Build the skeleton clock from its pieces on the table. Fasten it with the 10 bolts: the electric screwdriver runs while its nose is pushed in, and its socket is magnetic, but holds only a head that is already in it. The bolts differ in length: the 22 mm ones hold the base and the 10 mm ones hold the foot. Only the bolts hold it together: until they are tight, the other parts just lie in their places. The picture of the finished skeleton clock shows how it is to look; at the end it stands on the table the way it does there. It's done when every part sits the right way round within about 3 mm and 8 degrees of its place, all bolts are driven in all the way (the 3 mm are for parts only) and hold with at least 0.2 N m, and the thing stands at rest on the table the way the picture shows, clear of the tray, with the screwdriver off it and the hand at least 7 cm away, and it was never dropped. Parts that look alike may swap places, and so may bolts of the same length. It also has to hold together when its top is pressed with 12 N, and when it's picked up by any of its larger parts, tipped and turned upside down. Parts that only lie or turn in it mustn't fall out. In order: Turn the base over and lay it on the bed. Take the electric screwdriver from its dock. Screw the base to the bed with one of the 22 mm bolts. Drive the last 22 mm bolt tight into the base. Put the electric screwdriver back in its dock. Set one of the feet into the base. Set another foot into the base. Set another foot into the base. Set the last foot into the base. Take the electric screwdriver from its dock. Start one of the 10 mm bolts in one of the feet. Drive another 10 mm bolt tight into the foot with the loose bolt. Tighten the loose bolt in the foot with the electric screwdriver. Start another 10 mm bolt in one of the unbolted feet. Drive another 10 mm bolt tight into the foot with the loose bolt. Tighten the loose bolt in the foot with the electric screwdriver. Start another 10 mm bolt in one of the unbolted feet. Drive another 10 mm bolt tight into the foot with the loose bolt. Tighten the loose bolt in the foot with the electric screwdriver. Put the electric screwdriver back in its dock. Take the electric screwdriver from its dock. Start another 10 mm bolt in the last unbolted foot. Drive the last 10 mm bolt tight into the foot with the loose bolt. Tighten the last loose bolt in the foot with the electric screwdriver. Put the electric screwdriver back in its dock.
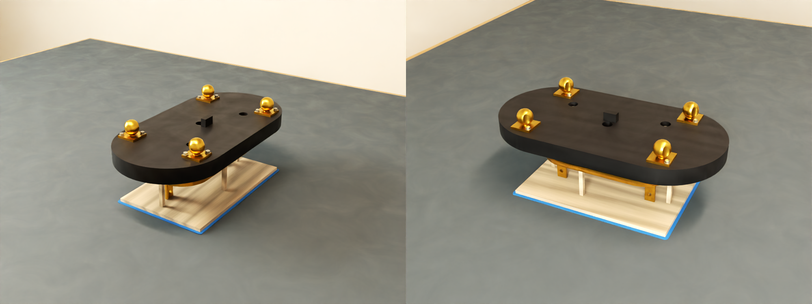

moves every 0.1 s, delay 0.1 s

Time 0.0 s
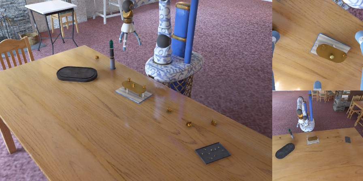C533 R496664643501600503568502427142t500418647i571541647m429541647e553593699

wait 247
R500499500
R500496500
R500491500e500490500
R500484500e500482500
R500479500e500477500
R500475500e500474500
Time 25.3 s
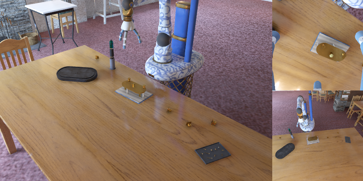C533 R496660643501600503568502427142t500418647i571541647m429541647e553589699

R500471500e500469500
R500469500e500464500
R500467500e500459500
R500466500e499454499
R500467500e499449499
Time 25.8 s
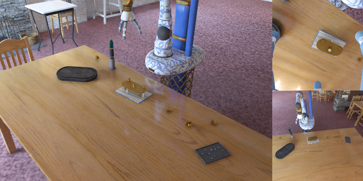C533 R496643643501600503568502427142t500418647i571541647m429541647e554577699

R500470500e498446499
R500472500e498445500
R500477500e498446500
R500482500e499449499
R500487500e499455499
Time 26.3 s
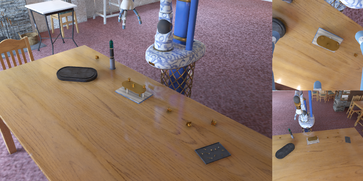C533 R496627643501600503568502427142t500418647i571541647m429541647e554565699

R500493500e498463500
Re499474500
Re499484500
hold
hold
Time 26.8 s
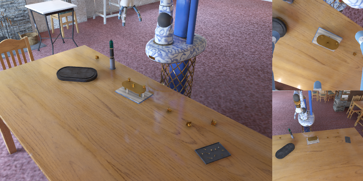C533 R496624642501600504569502427142t500418647i571541647m429541647e553553699

hold
hold
hold
B500495500
B499486500
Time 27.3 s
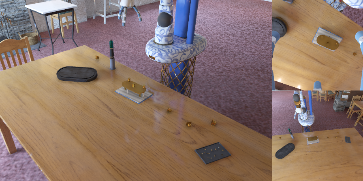C533 R496624642501600503568502427142t500418647i571541647m429541647e553553699

R498500502 B497476500
B496466500
B496460500
B496457501
B496457501
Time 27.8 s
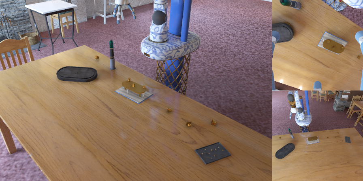C533 R485624656501600503568502427142t500418647i571541647m429541647e544553711

B496461500
B497467500
B498477500
B498488500
hold
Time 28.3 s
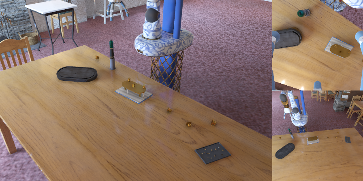C533 R474624670501600503569502427142t500418647i571541647m429541647e532553726

hold
hold
hold
hold
hold
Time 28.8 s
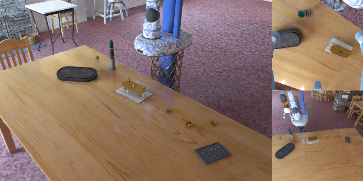C533 R475624670501600503569502427142t500418647i571541647m429541647e532553727

hold
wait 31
Rt500501500i499500500m501500500
R498502501499503500500t500503501i496498502m504498502
R495504502498507500500t500508503i490494504m510494504
R490510504496516500500t500518505i477486506m523486506
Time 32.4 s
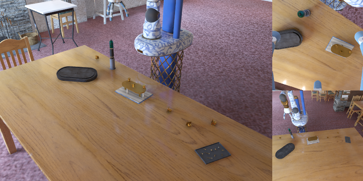C533 R474624670501600502566501425142t500420647i569540648m431540648e532553727

R484517506493526500500t500528505i463479504m537479504
R478522508490534498500t500528502i463479500m537479500
R473525509488540497500t500526498i466481494m534481494
R472527509487542495500t500482495i519511495m481511495
R474528509487542493500t500499495i513507496m487507496
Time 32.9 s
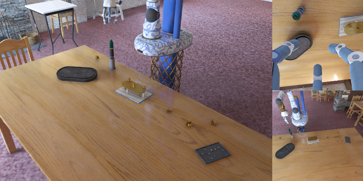C533 R460635672501599485512485402050t500456651i524514650m476514650e530553726

R474528509487542491500t500494496i520511497m480511497
R472529508486542490500t500508497i504502497m496502497
R471529508486541488500t500498499i505503499m495503499
R471529509486541485500t500500499i499500500m501500500
R472529510485540483500t500501500i498499500m502499500
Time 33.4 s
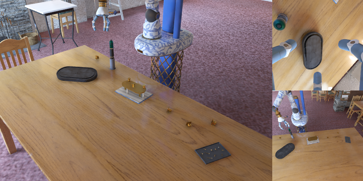C533 R440650677499592460435469431088t500448647i545526647m455526647e519555717

R474528509485538482500t500511499i488493498m512493498
R474530509486536481500t500520498i477486495m523486495
R473533508486535480500t500530493i465480488m534480488
R474537508486533479500t500530491i467481486m533481486
R476540509485532478500t500496502i508505504m492505504
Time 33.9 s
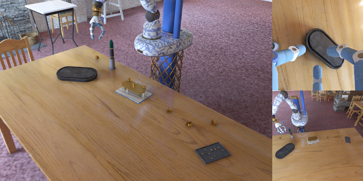C533 R423668685495579439400493498030t500472643i518510640m482510640e497564709

R476542509485530477500e451538498
R476544509485529476500
R475545508486528474500
R474544507485527473500
R475544507485526472500
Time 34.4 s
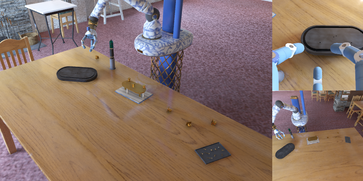C533 R410694692491563423423544546057t500463647i531518647m469518647e470587710

R476544507485524471500
R476544506485523470500
R476543506485521470500
R479540506486518474500
R484534505489514479500e492550517
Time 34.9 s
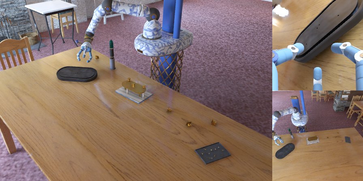C533 R400721696487546412484586548058t500463646i532518647m468518647e453618723

R490524502493509486500
R495515500496505493500
R498507500498503497500
hold
hold
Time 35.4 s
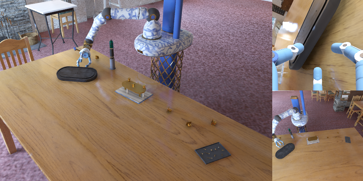C533 R397731697485540410506592540058t500463646i532518647m468518647e451636729

hold
hold
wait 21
R500500498
R499501493
R498503488
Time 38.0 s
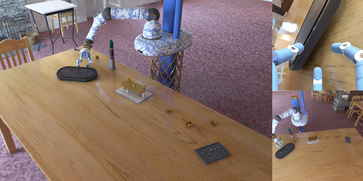C533 R397731696485540410506592540058t500463646i532518647m468518647e451636728

R497505483501499500500
R497505481
R498505481500500500500
R498503484
R499501486
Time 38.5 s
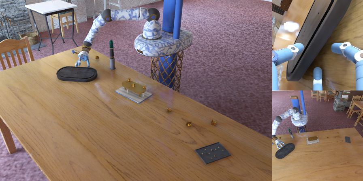C533 R395733687485541410506591540058t500463646i532518647m468518647e451638724

R500500488
R499500489
R499500489
R499500489
R498500491
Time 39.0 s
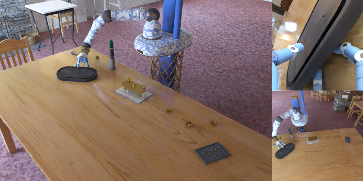C533 R395733680485541410506591540058t500463646i532518647m468518647e451638721

R498500493
R499499495
hold
hold
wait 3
Rt500501500i498499500m502499500
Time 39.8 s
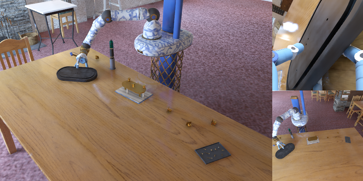C533 R394733677485541410506591540058t500463646i532518647m468518647e451638719

Rt500504500i495497500m504497500
hold
Rt500504500i495497500m505497500
R500500500t500504500i495497500m505497500
Rt500504501i495497500m505497500
Rt500504501i495497500m505497500
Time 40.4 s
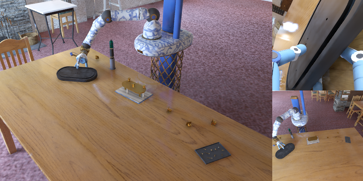C533 R394734677485541410506591540046t500468646i526516647m473516647e451638719

Rt500505500i495496499m505496499
Rt500506499i495496499m505496499
Rt500506499i495496499m505496499
Rt500505500i495496500m505496500
Rt500504500i495496499
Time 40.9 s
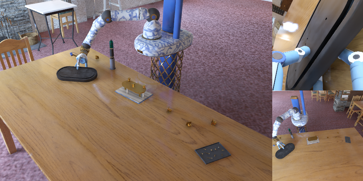C533 R394734677485541410506591540035t500476646i522514647m478514647e451638719

Rt500499500i495495499m505496499
Ri494495499m506495499
Rm506495499
Ri494495499m506495499
Ri494495499m506495499
Ri494494499m506494499
